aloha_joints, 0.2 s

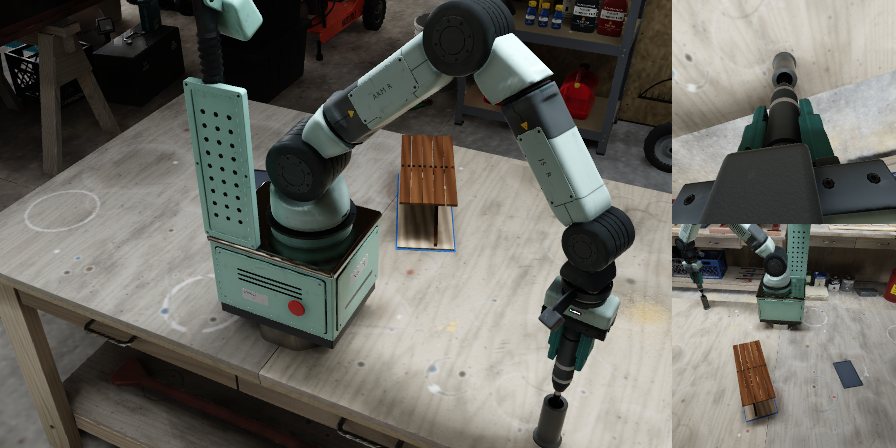R joints 88 39 -15 101 15 42 -103, -79 -517 199, 1 0 -100, -15 -99 -1, 31. Camera -927 -554 1003, 72 37 -58, 45 -89 -1
[1.542, 0.684, -0.265, 1.766, 0.260, 0.730, -1.792, 0.33]

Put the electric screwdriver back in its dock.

[1.551, 0.719, -0.252, 1.771, 0.271, 0.689, -1.801, 0.22]
